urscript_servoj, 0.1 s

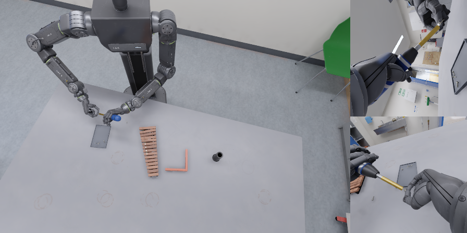R joints -23 66 -27 117 -10 -13 134, 364 -232 65, 20 78 -59, 90 -39 -21, 0, tips 15 34 90, 16 45 92, 5 38 55, -8 35 49, -18 34 45. L joints 7 3 -45 86 -43 12 5, 464 -150 129, 84 -43 -33, 14 77 -63, 0, tips 14 -48 101, 19 -59 104, 4 -34 102, -10 -49 102, -23 -48 91. Torso joints 777. Base. Camera 873 156 1137, -39 8 -92, 8 100 5
servoj([-0.4000, 1.1527, -0.4795, 2.0429, -0.1832, -0.2244, 2.3446]) # right
rq_move(255) # right
set_thumb([0.015, 0.034, 0.090]) # right
set_index([0.016, 0.045, 0.092]) # right
set_middle([0.005, 0.038, 0.055]) # right
set_ring([-0.008, 0.035, 0.049]) # right
set_little([-0.018, 0.034, 0.045]) # right
servoj([0.1161, 0.0589, -0.7884, 1.5036, -0.7449, 0.2085, 0.0829]) # left
rq_move(255) # left
set_thumb([0.014, -0.048, 0.101]) # left
set_index([0.019, -0.059, 0.104]) # left
set_middle([0.004, -0.034, 0.102]) # left
set_ring([-0.010, -0.049, 0.102]) # left
set_little([-0.023, -0.048, 0.091]) # left
set_torso([0.777])
set_base([0.000, 0.000, 0.0000])

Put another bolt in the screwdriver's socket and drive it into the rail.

set_thumb([0.016, 0.038, 0.088]) # right
set_index([0.016, 0.041, 0.090]) # right
servoj([0.1184, 0.0627, -0.7935, 1.5084, -0.7448, 0.2000, 0.0884]) # left
set_thumb([0.013, -0.060, 0.095]) # left
set_index([0.018, -0.056, 0.104]) # left
set_middle([0.004, -0.031, 0.101]) # left
set_little([-0.022, -0.047, 0.090]) # left
set_base([0.000, 0.000, 0.0002])
